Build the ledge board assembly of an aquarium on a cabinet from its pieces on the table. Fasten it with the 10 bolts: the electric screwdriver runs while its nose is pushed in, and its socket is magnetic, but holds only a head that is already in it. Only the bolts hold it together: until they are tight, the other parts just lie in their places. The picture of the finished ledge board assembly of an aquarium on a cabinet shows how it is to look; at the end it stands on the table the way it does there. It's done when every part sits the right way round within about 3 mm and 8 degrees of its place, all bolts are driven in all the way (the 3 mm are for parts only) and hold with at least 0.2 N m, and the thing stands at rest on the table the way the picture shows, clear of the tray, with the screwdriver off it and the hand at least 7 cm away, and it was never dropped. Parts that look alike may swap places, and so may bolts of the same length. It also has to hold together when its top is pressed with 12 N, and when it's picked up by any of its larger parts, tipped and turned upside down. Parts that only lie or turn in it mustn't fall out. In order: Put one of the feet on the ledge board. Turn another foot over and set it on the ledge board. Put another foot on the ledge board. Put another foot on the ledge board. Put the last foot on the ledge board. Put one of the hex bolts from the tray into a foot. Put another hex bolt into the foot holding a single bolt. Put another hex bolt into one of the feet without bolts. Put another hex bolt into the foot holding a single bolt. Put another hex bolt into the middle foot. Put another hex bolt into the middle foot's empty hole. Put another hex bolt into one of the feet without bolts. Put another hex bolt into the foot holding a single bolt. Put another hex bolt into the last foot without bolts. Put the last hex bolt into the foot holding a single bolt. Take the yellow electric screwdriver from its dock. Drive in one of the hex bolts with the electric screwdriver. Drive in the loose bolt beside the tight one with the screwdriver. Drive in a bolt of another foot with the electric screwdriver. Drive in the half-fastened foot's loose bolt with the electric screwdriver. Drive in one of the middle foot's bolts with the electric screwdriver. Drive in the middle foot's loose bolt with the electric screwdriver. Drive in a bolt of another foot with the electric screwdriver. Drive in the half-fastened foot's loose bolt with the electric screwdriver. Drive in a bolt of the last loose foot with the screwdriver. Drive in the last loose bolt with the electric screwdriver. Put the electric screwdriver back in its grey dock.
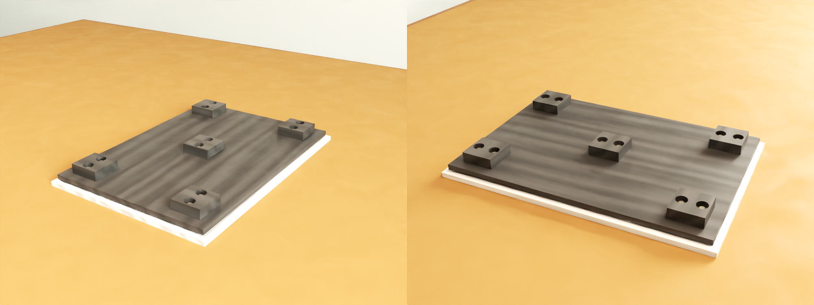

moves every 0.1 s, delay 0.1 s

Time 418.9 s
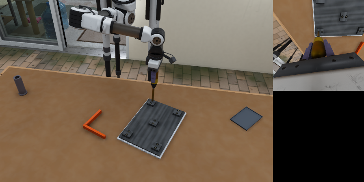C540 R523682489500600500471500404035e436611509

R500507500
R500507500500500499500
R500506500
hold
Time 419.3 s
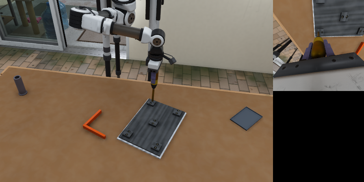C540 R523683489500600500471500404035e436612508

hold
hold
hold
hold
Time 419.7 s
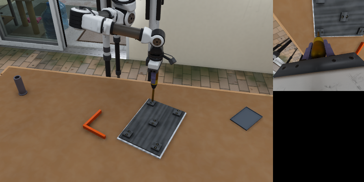C540 R523683489499600500471500404035e436612508

hold
hold
hold
hold
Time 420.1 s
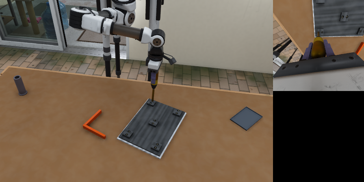C540 R523683489499600500471500404035e436612508

hold
R500505500
hold
hold
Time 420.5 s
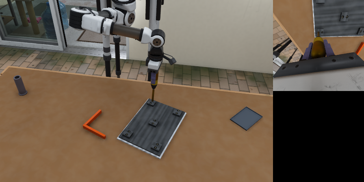C540 R523683489499600500471500404035e436612508

hold
R500505500
hold
R500505500
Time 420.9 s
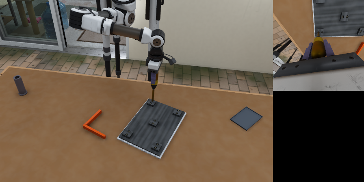C540 R523683489500600500471500404035e436612508

hold
R500505500
hold
R500505500
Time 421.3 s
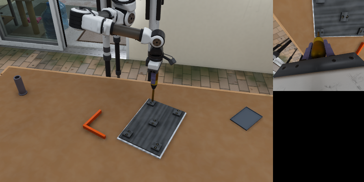C540 R523683489500600500471500404035e436612508

hold
R500505500
hold
R500506500
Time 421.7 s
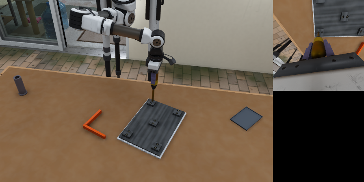C540 R523684489500600500471500404035e436612508

hold
hold
hold
hold
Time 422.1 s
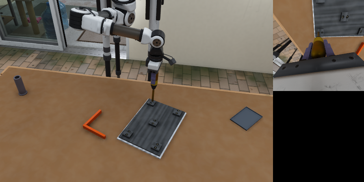C540 R523684489500600500471500404035e436612508

hold
hold
hold
hold
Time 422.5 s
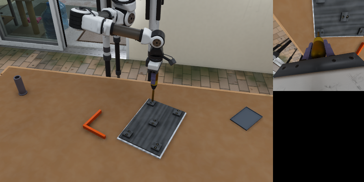C540 R523684489500600500471500404035e436612508

R500502500500497499500
R500499500500496499500
R500496500
R500494500
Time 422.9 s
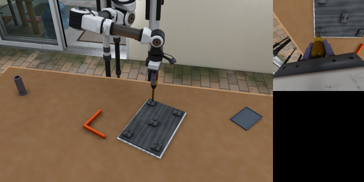C540 R523683489500600500475500403035e436612508

R500495500
R500495500
hold
hold
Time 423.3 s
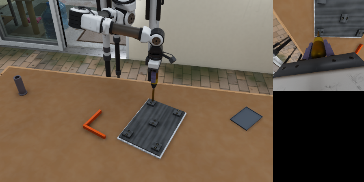C540 R523682489501600500475500403035e435612509

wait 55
R500498500
R500496500
R501493499
R503491498
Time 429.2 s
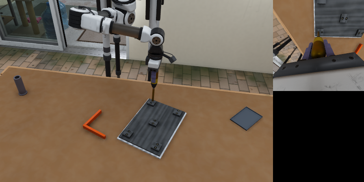C540 R523681488501600500475500403035e435611509

R511490495
R522491489500502500500
R532493482500503500500
R541495477500503500500
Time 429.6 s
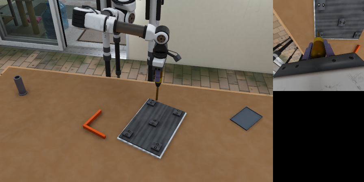C540 R530677485501600500473500404035e440610507

R545496474500503500500
R544498474499503500500
R539501477499503500500
R531504482499503500500
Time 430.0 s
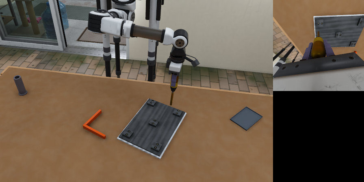C540 R548677475500600500469500405035e459611499

R521506488
R510508494
R502507498
hold
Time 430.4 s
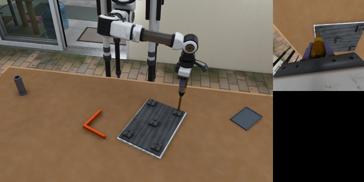C540 R556680470500600500467499406035e469614496

hold
hold
hold
R500499500
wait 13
R501500501
R501501501
R501501501
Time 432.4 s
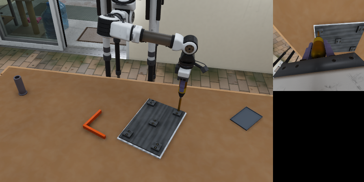C540 R556681470500600499467499406035e469614496

R500501500
R500502500
R500502501
R499503501
